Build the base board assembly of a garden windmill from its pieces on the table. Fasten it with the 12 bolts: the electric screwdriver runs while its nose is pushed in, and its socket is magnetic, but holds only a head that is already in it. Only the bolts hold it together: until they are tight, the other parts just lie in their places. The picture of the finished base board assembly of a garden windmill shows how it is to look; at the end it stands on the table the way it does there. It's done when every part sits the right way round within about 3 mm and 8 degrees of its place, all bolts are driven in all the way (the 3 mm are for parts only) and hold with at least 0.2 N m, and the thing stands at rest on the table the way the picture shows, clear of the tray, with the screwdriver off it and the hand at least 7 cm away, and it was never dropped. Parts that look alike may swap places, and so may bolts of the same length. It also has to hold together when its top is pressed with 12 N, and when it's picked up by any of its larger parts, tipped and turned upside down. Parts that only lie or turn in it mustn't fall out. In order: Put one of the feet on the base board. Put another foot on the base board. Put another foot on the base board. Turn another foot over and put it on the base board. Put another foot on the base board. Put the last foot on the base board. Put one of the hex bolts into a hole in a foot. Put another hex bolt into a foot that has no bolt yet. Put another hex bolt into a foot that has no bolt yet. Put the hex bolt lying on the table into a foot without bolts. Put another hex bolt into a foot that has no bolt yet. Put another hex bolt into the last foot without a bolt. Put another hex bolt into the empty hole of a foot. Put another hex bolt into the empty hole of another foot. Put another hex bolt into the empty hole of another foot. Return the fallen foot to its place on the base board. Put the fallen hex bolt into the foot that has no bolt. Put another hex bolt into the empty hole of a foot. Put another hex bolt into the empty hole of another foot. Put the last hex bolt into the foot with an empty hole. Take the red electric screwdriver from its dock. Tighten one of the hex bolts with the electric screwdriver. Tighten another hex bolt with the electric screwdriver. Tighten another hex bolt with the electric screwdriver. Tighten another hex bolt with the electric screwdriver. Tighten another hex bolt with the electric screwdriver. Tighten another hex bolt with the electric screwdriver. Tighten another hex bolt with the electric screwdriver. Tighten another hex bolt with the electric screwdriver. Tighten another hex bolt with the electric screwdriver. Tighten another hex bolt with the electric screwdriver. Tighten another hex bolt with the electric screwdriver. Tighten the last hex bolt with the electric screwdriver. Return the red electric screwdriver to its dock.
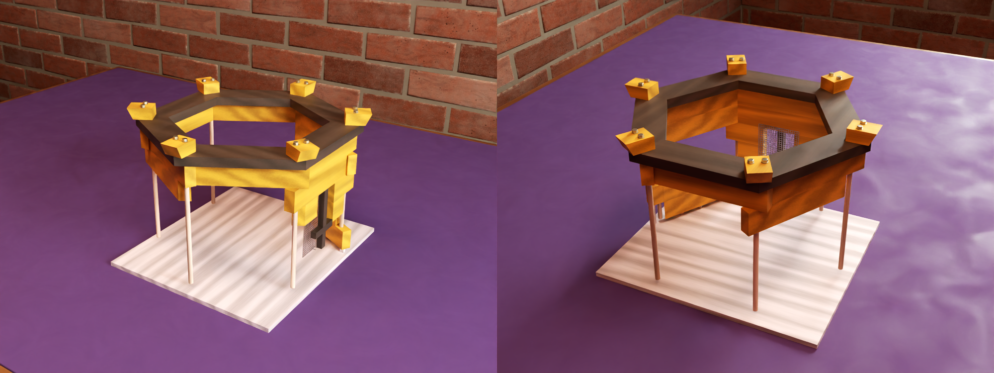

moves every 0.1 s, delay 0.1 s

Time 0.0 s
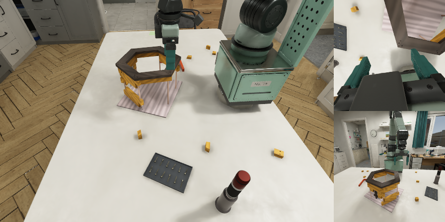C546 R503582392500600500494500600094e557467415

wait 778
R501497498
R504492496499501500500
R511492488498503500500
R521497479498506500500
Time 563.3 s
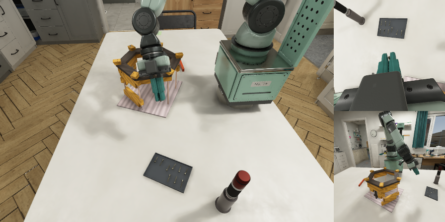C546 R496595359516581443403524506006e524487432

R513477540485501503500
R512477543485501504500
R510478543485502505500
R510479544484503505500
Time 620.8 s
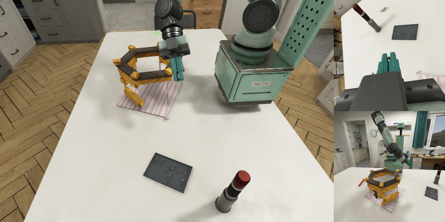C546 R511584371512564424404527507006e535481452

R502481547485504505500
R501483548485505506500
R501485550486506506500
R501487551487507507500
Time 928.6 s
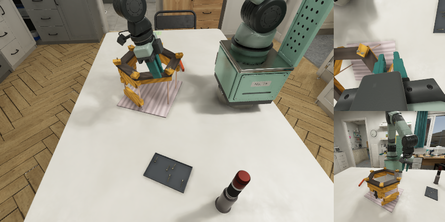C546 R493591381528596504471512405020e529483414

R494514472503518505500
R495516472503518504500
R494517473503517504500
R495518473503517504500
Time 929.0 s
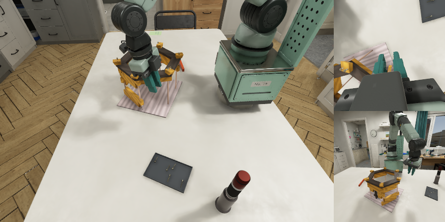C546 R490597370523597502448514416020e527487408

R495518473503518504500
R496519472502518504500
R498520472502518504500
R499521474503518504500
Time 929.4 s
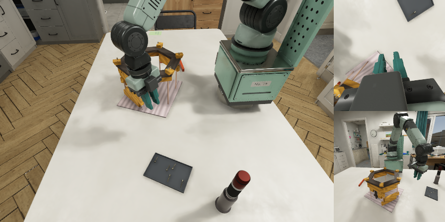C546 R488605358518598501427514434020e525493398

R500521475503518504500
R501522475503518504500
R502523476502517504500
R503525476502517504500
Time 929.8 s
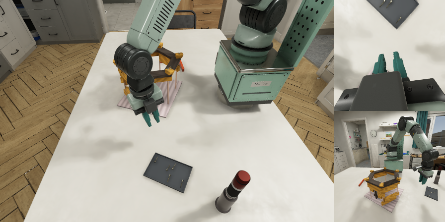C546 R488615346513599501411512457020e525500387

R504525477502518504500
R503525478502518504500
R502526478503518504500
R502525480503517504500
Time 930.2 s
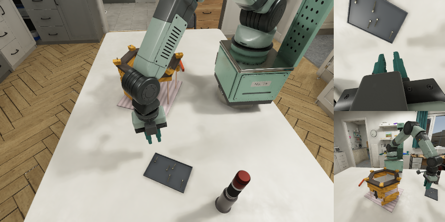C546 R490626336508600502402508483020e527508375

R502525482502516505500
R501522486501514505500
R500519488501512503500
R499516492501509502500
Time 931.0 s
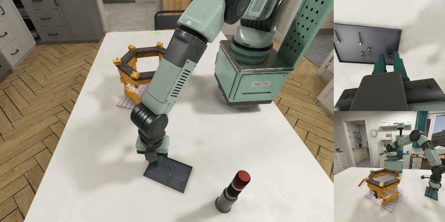C546 R490642327501600505401500513020e531524361

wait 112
R500500500500500500490
R500502500500501500500
R499506500500502500500
R498508500500502500500
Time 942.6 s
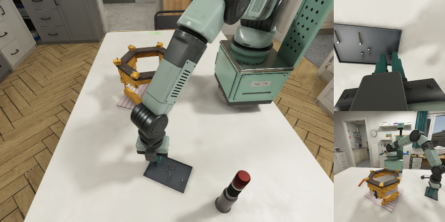C546 R490642327501600505401500514010e531524361

R499508500
R500505499
R501502498
R502500498
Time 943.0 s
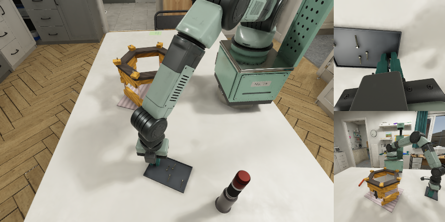C546 R489645327501600505401500516010e531527360

R503500499
hold
hold
R500502500
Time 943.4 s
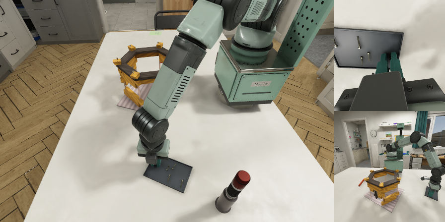C546 R490645327501600505401500516010e531527360

R500504500
hold
hold
R500501500500500500490
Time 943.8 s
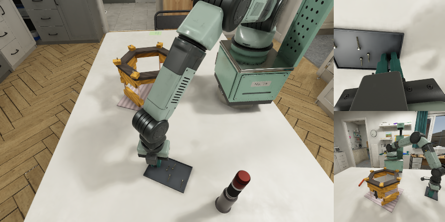C546 R490646327501600505401500516010e531527360

hold
hold
hold
hold
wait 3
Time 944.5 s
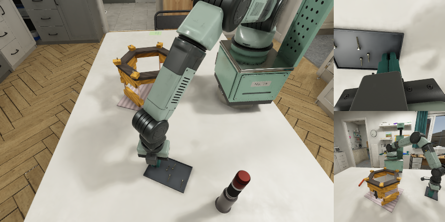C546 R490646326501600505401500516006e531527360

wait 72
R501495500
R501487500
R499477501499500500500
R498468504
R497459507496501498500
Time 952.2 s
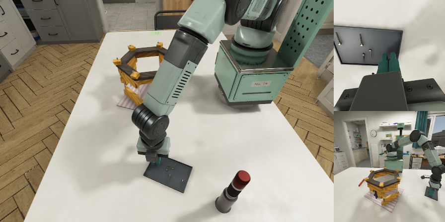C546 R490641327501600504401500516006e532523361

R496453510493502496500
R494453515490503495500
R492454519488503495500
R489456525487502495500e491465547
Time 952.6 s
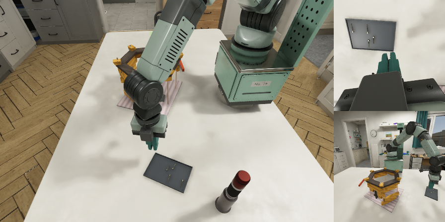C546 R489622331505600494402506518006e530506373

R489459529487502495500
R489462532486503495500
R491466533486503496500
R491470536486502497500
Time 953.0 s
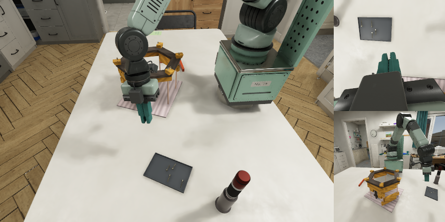C546 R484603343511596474403516519006e527492395

R491474538486502498500
R491475542485502498500
R492475542485502499500
R491477544485503500500
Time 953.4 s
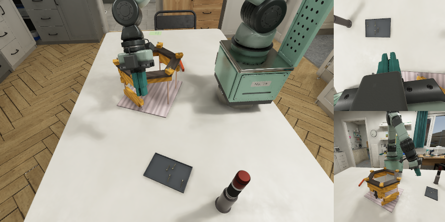C546 R480591360512588453404523518006e526485418

R492480545485502500500
R490482547485502502500e506499542
R489484546486502503500
R488485547486503503500
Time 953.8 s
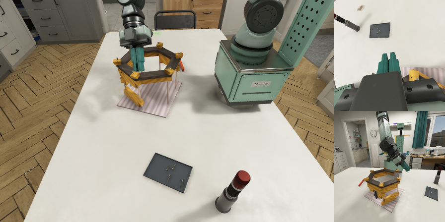C546 R477581380508575434405525516006e529483438

R488487546486503504500
R487489548486503505500
R486491548486503506500
R485494548487503507500
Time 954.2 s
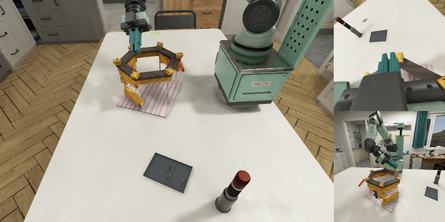C546 R471575401501560420404522516006e531486455

R485496548487503507500
R486498548488503508500
R488501548488504510500
R489505549488504511500
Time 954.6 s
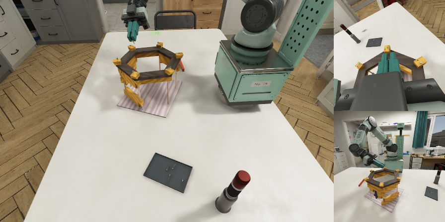C546 R465573423491543410402514517006e532495472

R489508549489505511500
R490512544490505512500e502533529
R492516537491505512500
R494519526494504509500
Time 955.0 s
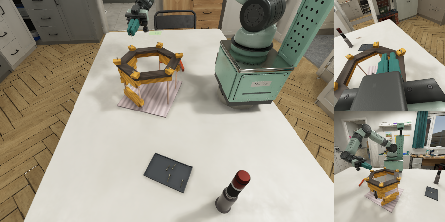C546 R461577444478525406402499522006e534508487

R496521517496503506500
R498518508
R500515503500501501500
R500509500
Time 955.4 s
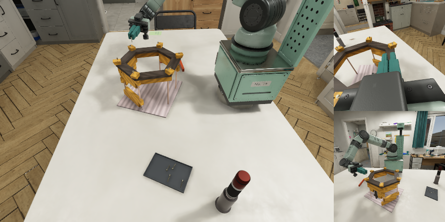C546 R459585453472516405404491527006e533521494

R500503500500500500500
hold
hold
hold
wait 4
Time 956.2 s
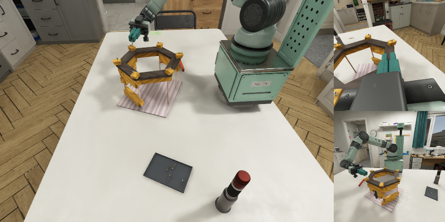C546 R459587453472516405404491527006e533522494

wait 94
R501501499
R502502499
R501503499
R500503499
R500502500
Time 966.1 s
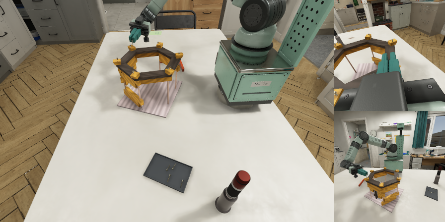C546 R460588452472516405404491527006e533522494

R500502500
hold
R500501500
hold
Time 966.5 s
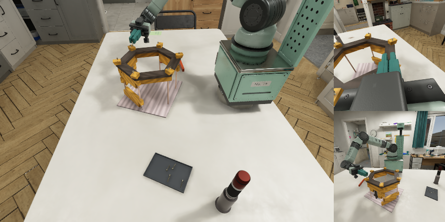C546 R460589452472516405404491527006e533523495

R501501500
R501501500
R500502500
hold
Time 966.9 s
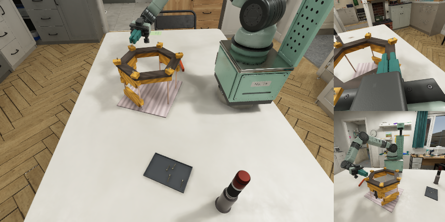C546 R460589452472516405404491527006e533523495

R500501500
R500502500
R500503500
R500503501
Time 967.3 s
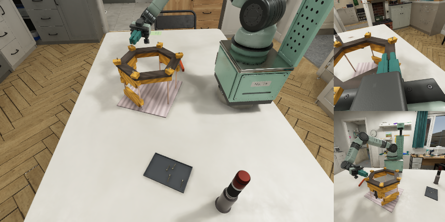C546 R460590452472516405404491527006e533523495

R500504501
R500504500
R500503499
hold
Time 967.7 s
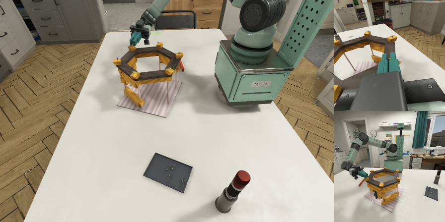C546 R460592452472516405404491527006e532525495

hold
hold
hold
hold
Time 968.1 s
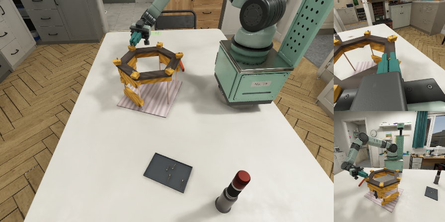C546 R460592452472516405404491527006e532525495

hold
hold
hold
hold
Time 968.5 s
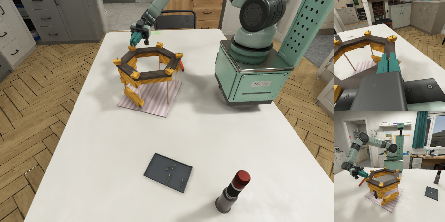C546 R460592452472516405404491527006e532525495

hold
R500500500500500500514
R500500500500500500505
hold
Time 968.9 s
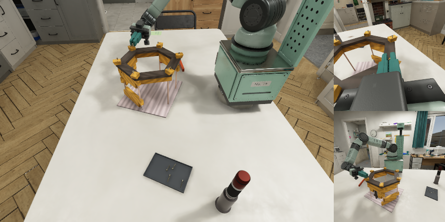C546 R460592452472516405404491527006e532525495

hold
hold
hold
hold
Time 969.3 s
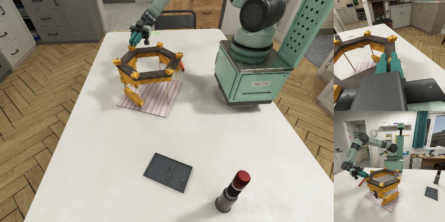C546 R460592452472516405404491527011e532525495

hold
hold
hold
hold
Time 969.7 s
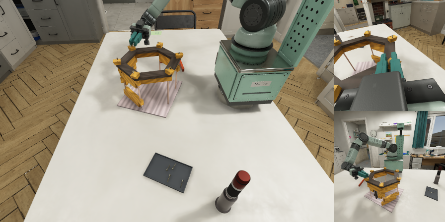C546 R460592452472516405404491527011e532525495

hold
hold
hold
hold
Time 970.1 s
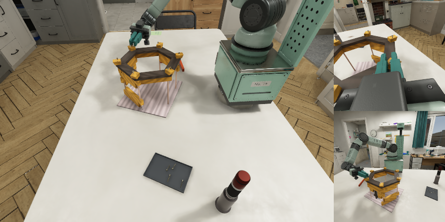C546 R460592452472516405404491527011e532525495

hold
hold
hold
hold
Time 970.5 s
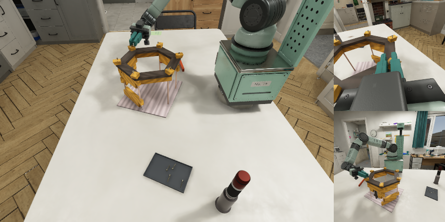C546 R460592452472516405404491527011e532525495

hold
hold
hold
hold
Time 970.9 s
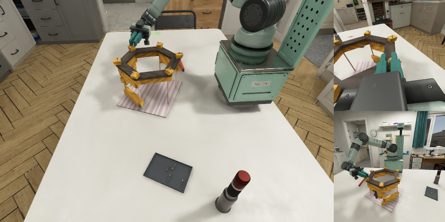C546 R460592452472516405404491527011e532525495

hold
hold
hold
hold
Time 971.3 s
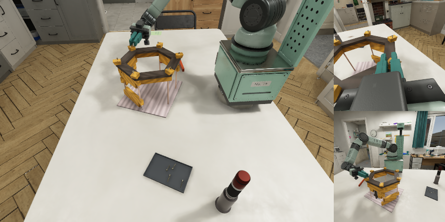C546 R460592452472516405404491527011e532525495

hold
hold
hold
hold
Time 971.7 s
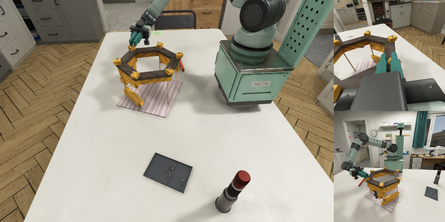C546 R460592452472516405404491527011e532525495

hold
hold
hold
hold
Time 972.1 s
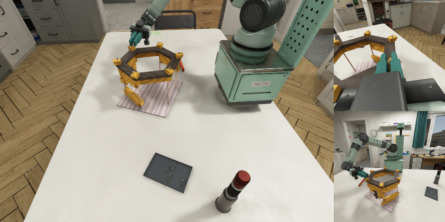C546 R460592452472516405404491527011e532525495

hold
hold
hold
hold
